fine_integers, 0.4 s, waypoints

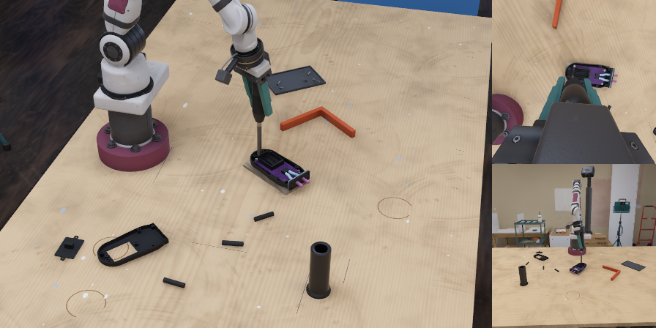R 309 19 165, 13 21 -97, 85 -52 0, 32. Camera 686 -1460 1160, -21 77 -60, 96 26 -1
30916,1895,16456,-26183,-14654,-3330,3204

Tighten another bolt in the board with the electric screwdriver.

30909,1890,16541,-26207,-14650,-3329,48
